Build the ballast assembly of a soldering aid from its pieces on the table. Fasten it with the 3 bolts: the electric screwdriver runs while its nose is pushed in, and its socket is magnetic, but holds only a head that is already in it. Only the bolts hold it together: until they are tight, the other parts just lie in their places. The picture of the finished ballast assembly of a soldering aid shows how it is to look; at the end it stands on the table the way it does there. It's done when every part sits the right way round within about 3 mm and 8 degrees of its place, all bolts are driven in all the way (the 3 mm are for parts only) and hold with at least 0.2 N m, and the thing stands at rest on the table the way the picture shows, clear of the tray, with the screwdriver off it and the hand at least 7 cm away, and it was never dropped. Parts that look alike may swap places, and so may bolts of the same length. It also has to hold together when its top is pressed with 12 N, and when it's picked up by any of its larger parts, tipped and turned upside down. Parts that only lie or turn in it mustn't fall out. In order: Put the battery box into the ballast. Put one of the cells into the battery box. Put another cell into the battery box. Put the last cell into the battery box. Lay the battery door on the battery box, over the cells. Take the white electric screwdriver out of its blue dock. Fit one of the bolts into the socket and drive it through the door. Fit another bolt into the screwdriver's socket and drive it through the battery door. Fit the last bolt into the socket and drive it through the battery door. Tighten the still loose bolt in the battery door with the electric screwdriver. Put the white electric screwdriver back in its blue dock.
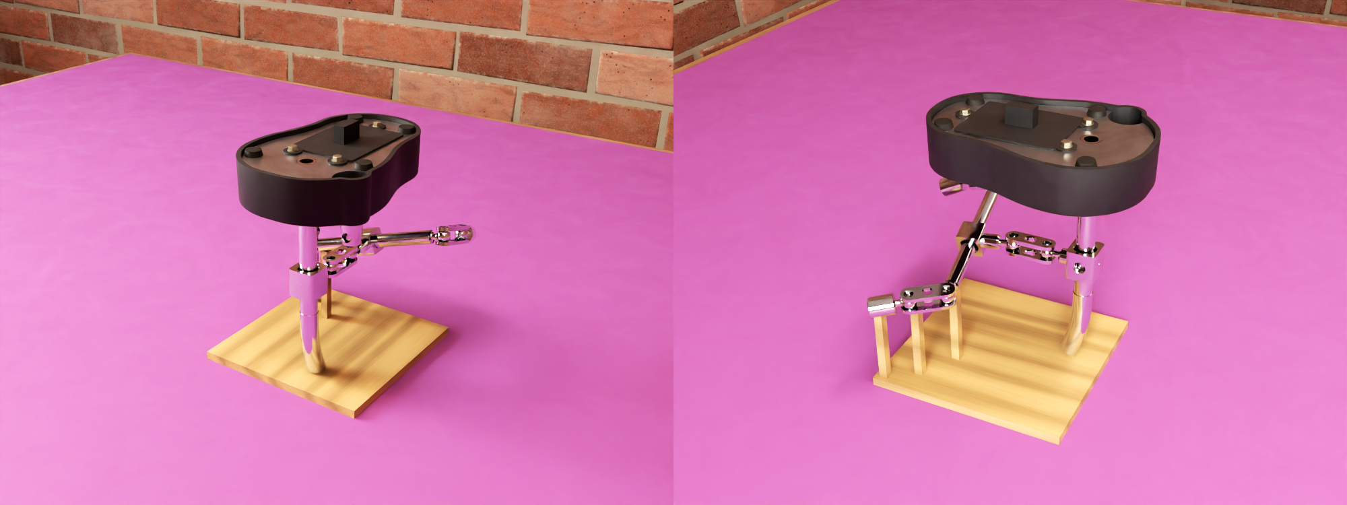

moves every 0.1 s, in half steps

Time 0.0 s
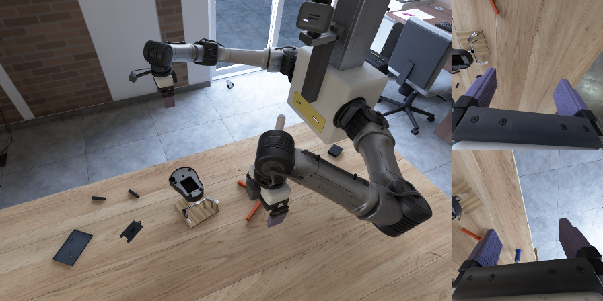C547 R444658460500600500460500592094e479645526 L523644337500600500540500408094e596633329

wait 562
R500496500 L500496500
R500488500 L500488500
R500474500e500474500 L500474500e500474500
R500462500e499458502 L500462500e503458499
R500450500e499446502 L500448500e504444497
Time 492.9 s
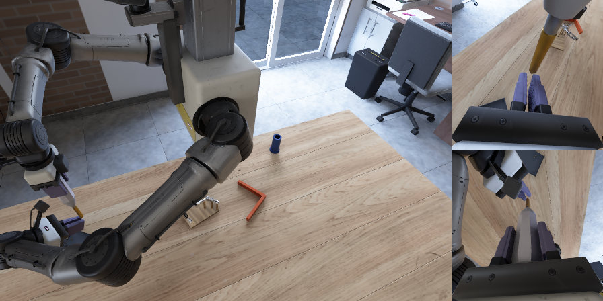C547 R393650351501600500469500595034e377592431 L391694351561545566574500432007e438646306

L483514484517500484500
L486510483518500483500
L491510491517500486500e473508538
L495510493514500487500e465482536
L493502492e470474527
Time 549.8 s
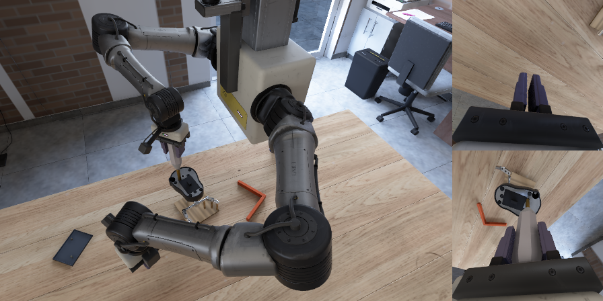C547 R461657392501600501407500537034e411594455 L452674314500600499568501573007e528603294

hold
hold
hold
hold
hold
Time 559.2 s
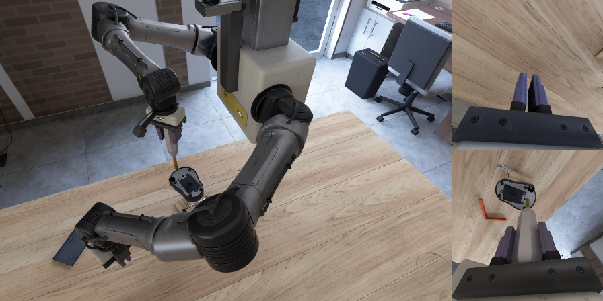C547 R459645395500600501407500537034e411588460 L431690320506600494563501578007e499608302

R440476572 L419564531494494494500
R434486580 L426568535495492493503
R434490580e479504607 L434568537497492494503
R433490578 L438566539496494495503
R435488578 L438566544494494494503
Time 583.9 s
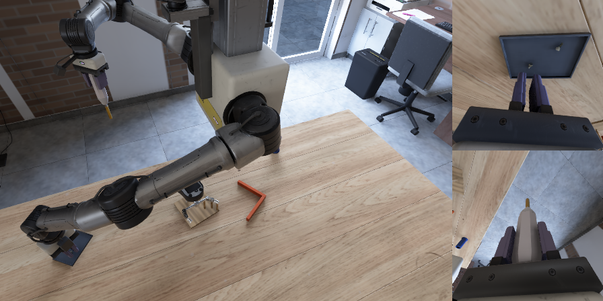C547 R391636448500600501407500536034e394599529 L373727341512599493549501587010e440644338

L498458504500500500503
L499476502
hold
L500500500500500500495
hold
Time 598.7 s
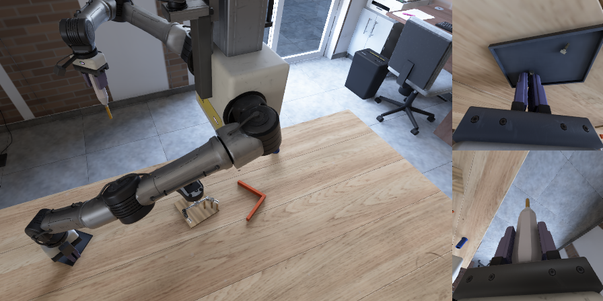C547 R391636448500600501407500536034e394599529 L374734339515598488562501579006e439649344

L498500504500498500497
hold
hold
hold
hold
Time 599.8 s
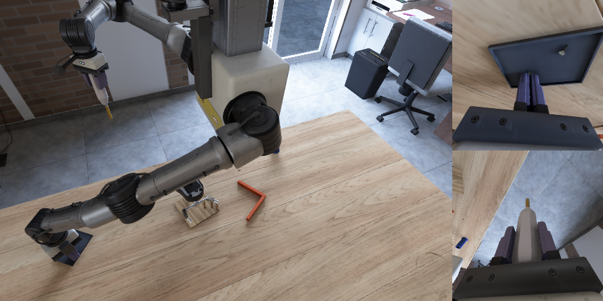C547 R391636448500600501407500536034e394599529 L374734340515598488561500579002e439649345

hold
hold
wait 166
R503500486 L500490500
R510502460 L502470501
R514504437 L508458502503504506500
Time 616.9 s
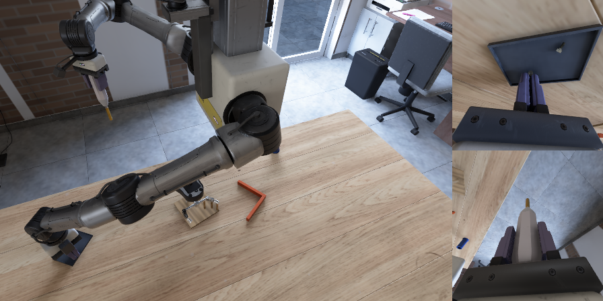C547 R392636447500600501407500537034e393598526 L374733340515598488561500579002e439647342

R517506427 L519456506513508518500
R518506425 L535462512521510525500
R521508418e477484417 L547460518530512532500
R524512406 L556456523540516540500e591456379
R526516393 L563450527546520545500
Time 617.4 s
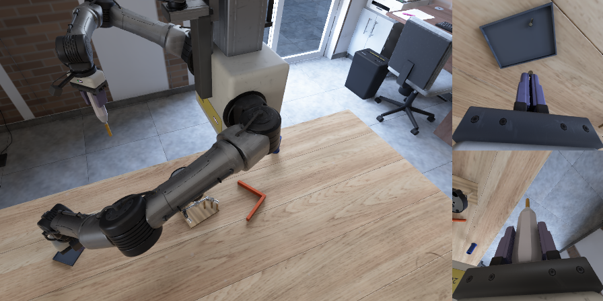C547 R397639425500600501407500536034e386595505 L382721344491599507568501573002e453633315

R527518387 L567448532550520547500
R527518392 L571448536552520546500
R527514396 L574448535554522543500
R525512400500500500500e508498393 L572444535555522541500
R525512400 L570442535555520541500
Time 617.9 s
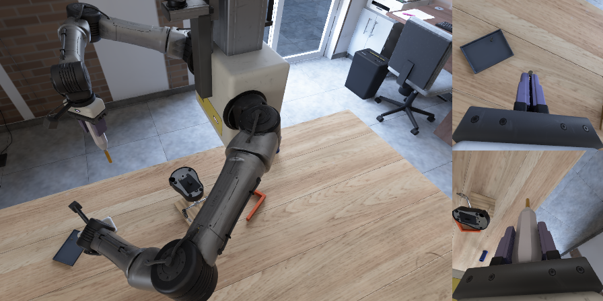C547 R403643400500600501407500536034e383595476 L398709352464580548580500561002e484638293

R522510400 L563444532552518537500
R523510399 L553452524547516530500
R523512399 L536468513534512521500
R526514398e534508400
R524514409
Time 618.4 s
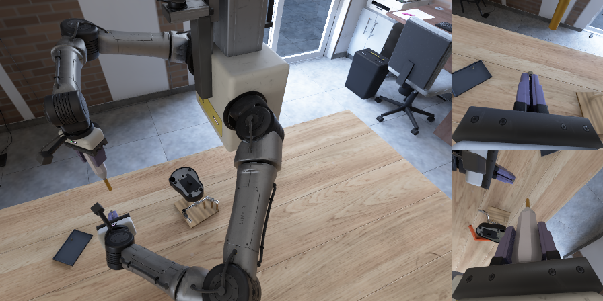C547 R409647374501600501407500536034e389598450 L411697358456546577587500549002e504651290

R519510424
R511506451
R505500478
hold
R497496501
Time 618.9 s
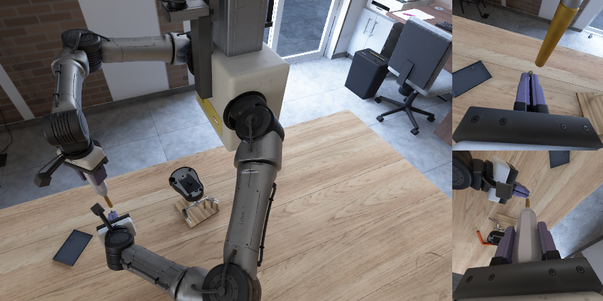C547 R413650360500600501407500536034e394599439 L411697358456545578587500549002e504652291

hold
hold
hold
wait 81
L500496500
L503488504
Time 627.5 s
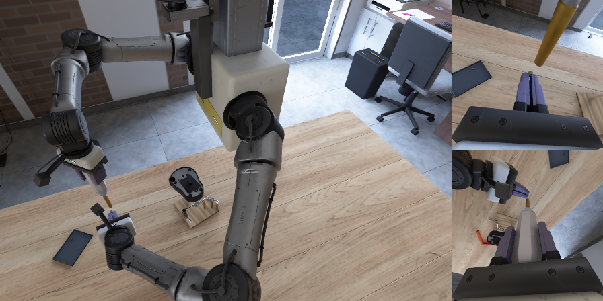C547 R412649360500600501407500536034e394599439 L411697358456545578587500549002e504651291

L503480506
L503478506
L504480505
L504482502
L502486501
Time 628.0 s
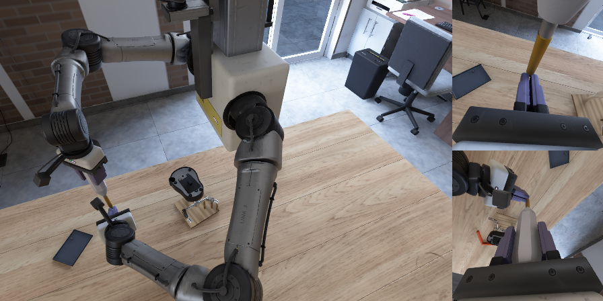C547 R412649360500600501407500536034e394599439 L412692359456545578587500549002e504649289

hold
hold
hold
hold
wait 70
L498498499
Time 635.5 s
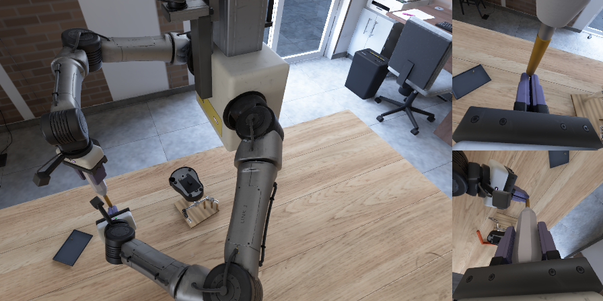C547 R412649360500600501407500536034e394599439 L412692360456546578587500549002e504648289

L499500497
L499502497502500501500
hold
L500498500500502500500
L500498500500510500500e491496500
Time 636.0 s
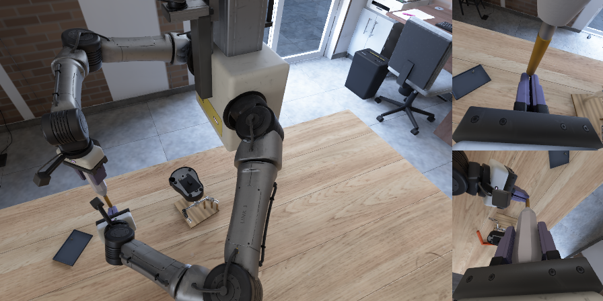C547 R412649360500600501407500536034e394599439 L412692359457545578587500549002e504649289

L500498500500516500500
L501498498502518501500
L500498500502518501500
L500500500500518500500
L497500501500520500500
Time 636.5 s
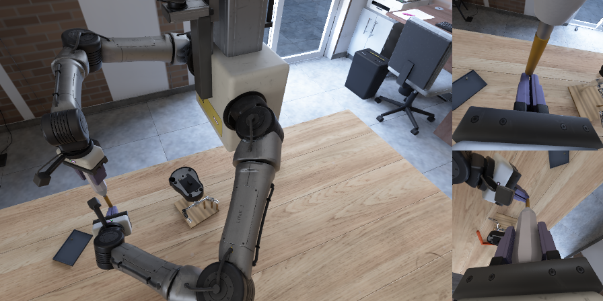C547 R412649360500600501407500536034e394599439 L413692360470545584594500533002e501650291

L498498499500520500500
L498496499502518501500
L498498499500518500500
L498498499500518500500
L498498499500518500500
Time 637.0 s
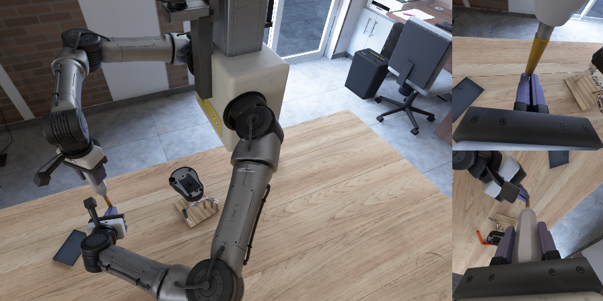C547 R412649360500600501407500536034e394599439 L412692360485545588599500517002e495651292

L498496499500518500500
L499498497500520500500
L498498499502520501500
L498498499502518501500
L497498501500518500500
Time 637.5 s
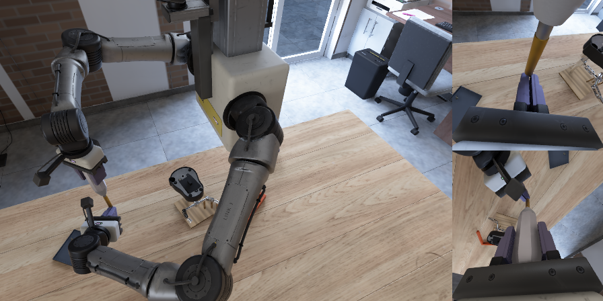C547 R412649360500600501407500536034e394599439 L412692360500545589600500500002e490652295

L498498499500518500500
L498498499500518500500
L497498501500518500500
L497498501500518500500
L497498501501520498500
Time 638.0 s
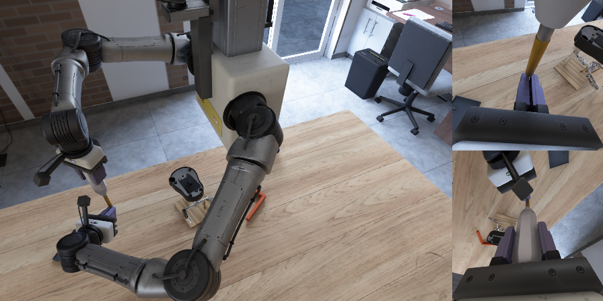C547 R412649360500600501407500536034e394599439 L412692360514545588599500484002e483652298

L499500497501520498500
L498500499500518500500e473494513
L498498499500518500500
L498498499500518500500
L498498499500518500500
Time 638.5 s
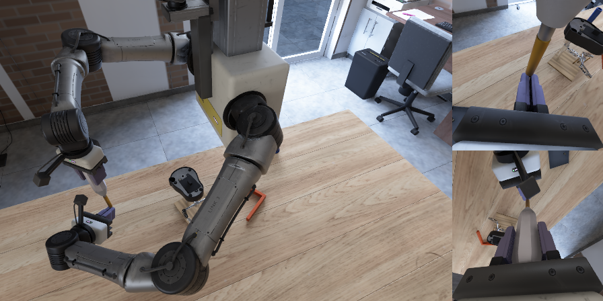C547 R412649360500600501407500536034e394599439 L412692360529545584595500468001e476651301

L497498501500520500500
L497498501500520500500
L497500501500518500500
L497500501501518498500
L500500500501518498500
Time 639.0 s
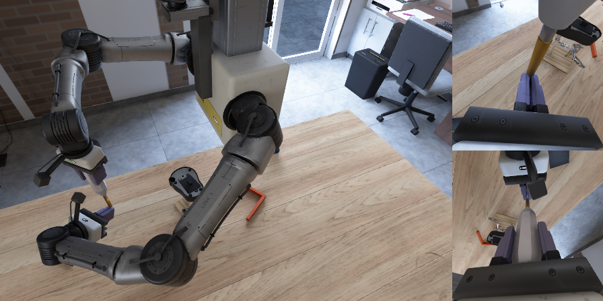C547 R412649360500600501407500536034e394599439 L412692360543545579588499453001e470651305

L499498502500520500500
L500498500500520500500
L498498499500514500500
L500498500500502500500
L500498500500492500500
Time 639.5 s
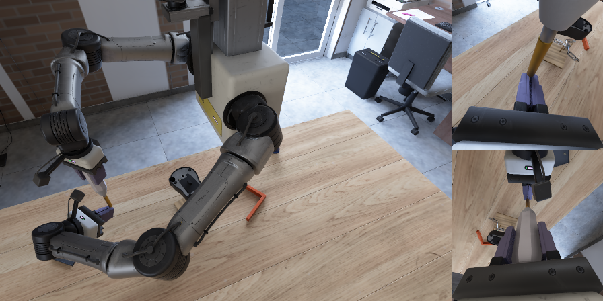C547 R412649360501600501407500536034e394599439 L411692360550545573583499444001e465651309

hold
hold
hold
hold
hold
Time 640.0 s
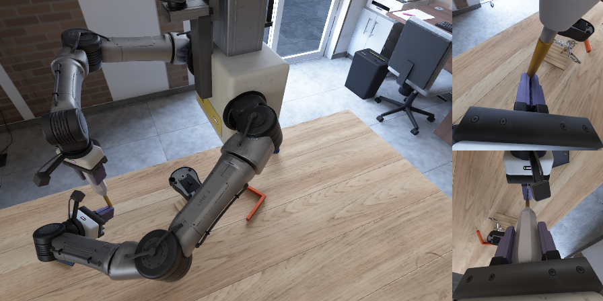C547 R412649360501600501407500536034e394599439 L412692360548545575584499446001e466651308

hold
hold
hold
hold
hold
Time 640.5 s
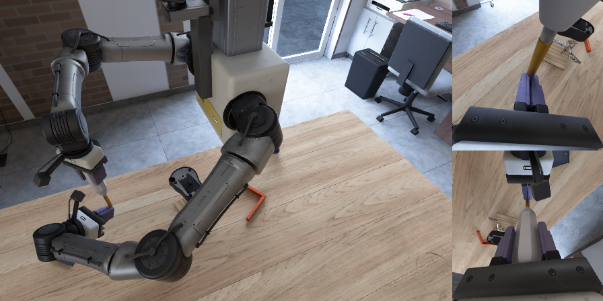C547 R412649360501600501407500536034e394599439 L412692360548545575584499446001e466651308

hold
hold
hold
hold
hold
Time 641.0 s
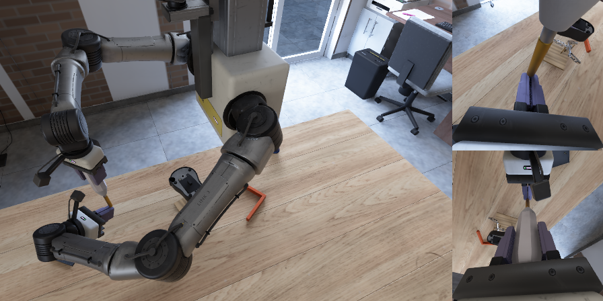C547 R412649360501600501407500536034e394599439 L412691360548545575584499446001e466651308

hold
hold
hold
hold
hold
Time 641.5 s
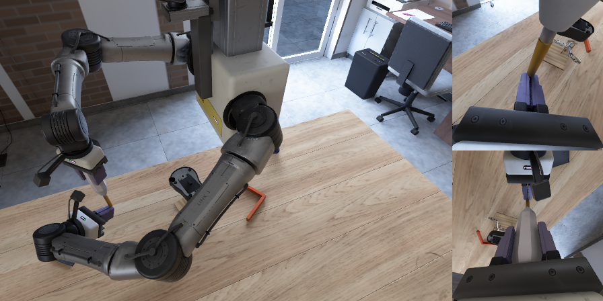C547 R412649360501600501407500536034e394599439 L412691360548545575584499446001e466651308

hold
hold
hold
hold
hold
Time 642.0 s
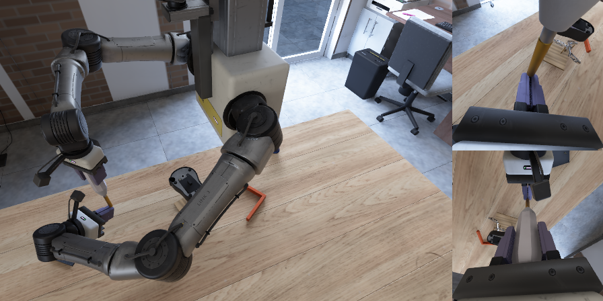C547 R412649360501600501407500536034e394599439 L412691360548545575584499446001e466651308

hold
hold
hold
hold
hold
hold
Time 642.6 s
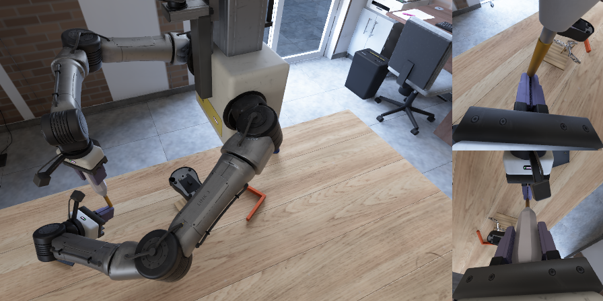C547 R412649360501600501407500536034e394599439 L412691360548545575584499446001e466651308

hold
hold
hold
hold
hold
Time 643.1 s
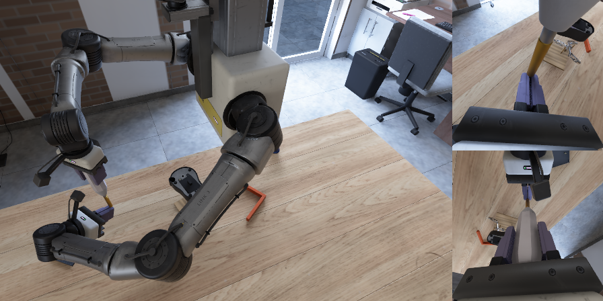C547 R412649360501600501407500536034e394599439 L412691360548545575584499446001e466651308

hold
hold
hold
hold
hold
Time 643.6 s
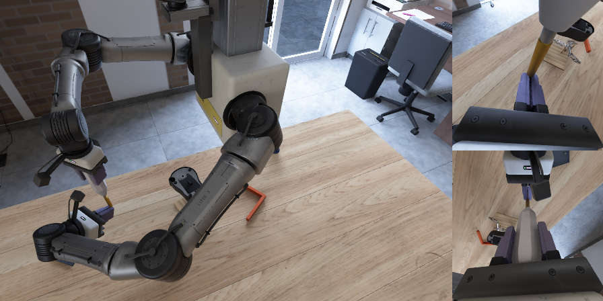C547 R412649360501600501407500536034e394599439 L412691360548545575584499446001e466651308

hold
hold
hold
hold
hold
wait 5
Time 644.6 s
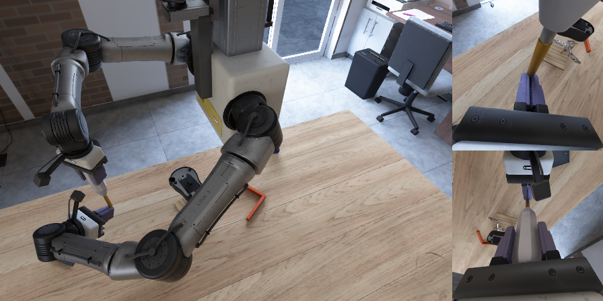C547 R412649360501600501407500536034e394599439 L412691360548545575584499446001e466651308

hold
hold
hold
hold
hold
hold
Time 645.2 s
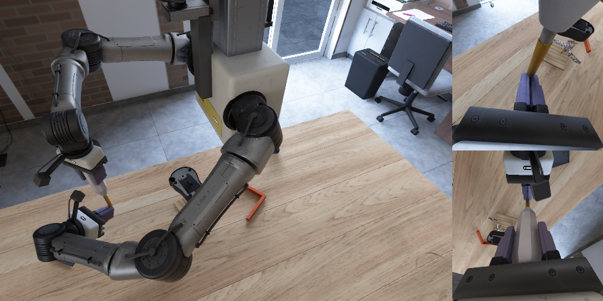C547 R412649360501600501407500536034e394599439 L412691360548545575584499446001e466651308

hold
hold
hold
hold
hold
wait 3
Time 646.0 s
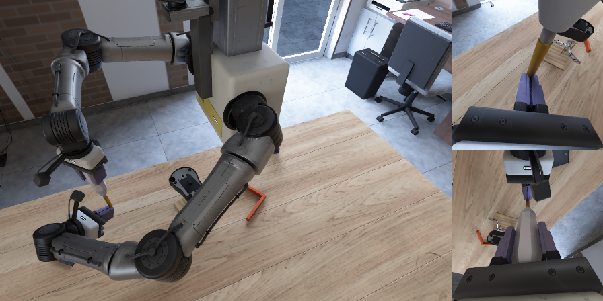C547 R412649360500600501407500536034e394599439 L412691360548545575584499446001e466651308

hold
hold
hold
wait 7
L500500500500500500515
L500500500500500500507
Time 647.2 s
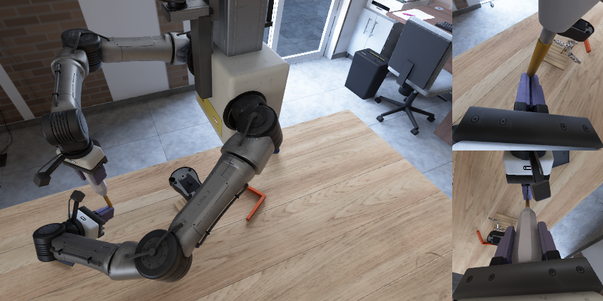C547 R412649360500600501407500536034e394599439 L412691360548545575584499446001e466651308

hold
hold
hold
hold
L500504500
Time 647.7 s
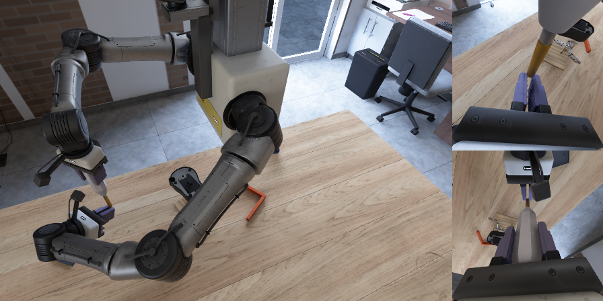C547 R412649360500600501407500536034e394599439 L412691360548545575584499446007e467651308

L500512500
L498518499504500497500
L493518492514500491500
L488514484524500486500
L485510481526500485500
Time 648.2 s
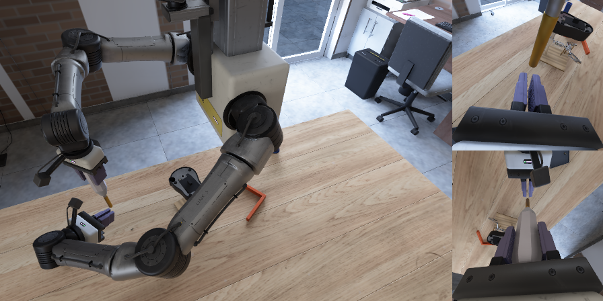C547 R412649360500600501407500536034e394599439 L411695358550536579584499446007e464655312

L487506482523500487500
hold
L497500496504500497500
hold
hold
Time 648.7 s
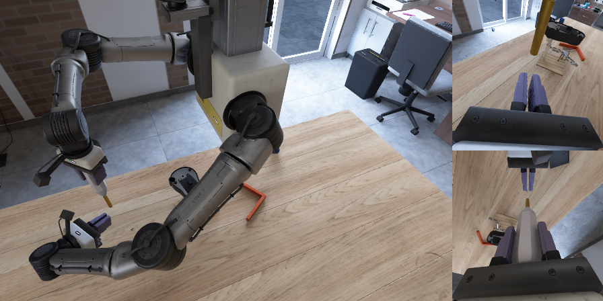C547 R412649360500600501407500536034e394599439 L409696356552524582584500446007e461658316

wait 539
R499498502 L500500500
R491494520 L503506499489514508500
R479492543 L507514499476532519500e477470506
R467486569e470486568 L508518502467546528500
R459482585 L510520503467552532500
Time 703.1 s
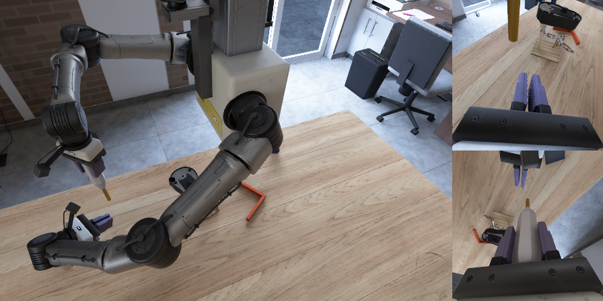C547 R409648368500600501407500536034e390598447 L410698356562541567573500431007e458653317

R456478594 L510520499469554536500e478460502
R456476599 L508520498473556538500e479450498
R456478599e479488602 L505516498478556540500
R455480596 L504516500483556541500
R455482596 L504516502487556541500
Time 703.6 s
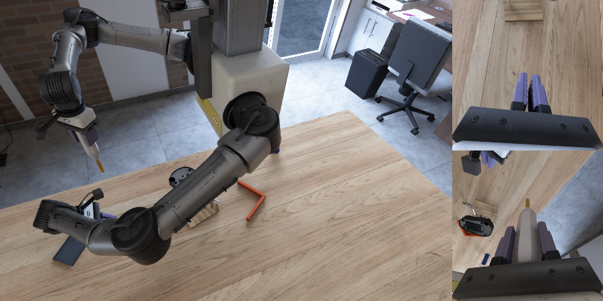C547 R399644390500600501407500536034e384596473 L412703355565571526536501407007e454643316

R454484598 L504518502492558541500
R456484599e500498605 L503516504496560541500
R457484597 L501514503500560538500e512480482
R458482595 L502514505505560537500
R455478596 L501516507508560536500
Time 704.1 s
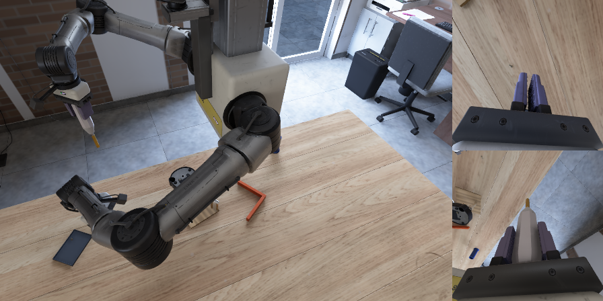C547 R387640417500600501407500536034e384596499 L413708356537593492479500402007e457638312

R453476595 L501516510511560533500
R452476592e523502588 L502514513515562531500
R456480581 L502512513518564526500
R466486568499500502500 L503514511519564524500e528500477
R480494541 L502514513521564520500
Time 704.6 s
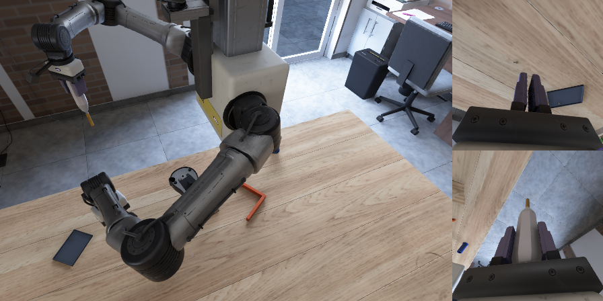C547 R377635439500600500407500536034e389598519 L413712359507600494430500429007e464639306

R490496518 L503514515521566516500
L505514516521568511500
L507516517520568509500
L509514516519568506500
R500498500 L512514516519568503500e507502495
